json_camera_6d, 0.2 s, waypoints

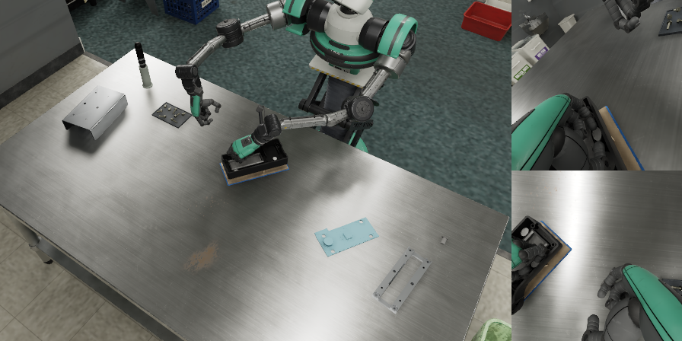R -153 -210 1729, 73 26 63, -55 77 32, 16, tips 18 25 106, 17 68 107, 6 44 74, -10 40 66, -21 39 60. L -58 -53 1728, -7 51 86, 97 -18 18, 9, tips 18 -29 106, 18 -62 106, 7 -44 73, -10 -41 63, -22 -38 58. Base. Camera 1349, -1 -63 -77
{"right": {"position": [-0.153, -0.210, 1.729], "rotation": [0.398, 0.585, -0.706, -0.552, 0.768, 0.325], "gripper": 0.016, "thumb": [0.018, 0.025, 0.106], "index": [0.017, 0.068, 0.107], "middle": [0.006, 0.044, 0.074], "ring": [-0.010, 0.040, 0.066], "little": [-0.021, 0.039, 0.060]}, "left": {"position": [-0.058, -0.053, 1.728], "rotation": [-0.246, -0.844, 0.477, 0.967, -0.180, 0.179], "gripper": 0.009, "thumb": [0.018, -0.029, 0.106], "index": [0.018, -0.062, 0.106], "middle": [0.007, -0.044, 0.073], "ring": [-0.010, -0.041, 0.063], "little": [-0.022, -0.038, 0.058]}, "base": [0.000, 0.000, 0.000]}

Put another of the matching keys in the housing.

{"right": {"position": [-0.154, -0.210, 1.730], "rotation": [0.406, 0.579, -0.708, -0.550, 0.773, 0.317], "gripper": 0.016, "thumb": [0.018, 0.026, 0.106], "index": [0.017, 0.068, 0.107], "middle": [0.006, 0.043, 0.074], "ring": [-0.010, 0.040, 0.066], "little": [-0.021, 0.039, 0.059]}, "left": {"position": [-0.060, -0.053, 1.727], "rotation": [-0.246, -0.844, 0.477, 0.967, -0.179, 0.181], "gripper": 0.017, "thumb": [0.017, -0.024, 0.107], "index": [0.016, -0.072, 0.108], "middle": [0.007, -0.044, 0.074], "ring": [-0.010, -0.041, 0.064], "little": [-0.022, -0.039, 0.060]}, "base": [0.001, 0.000, 0.000]}
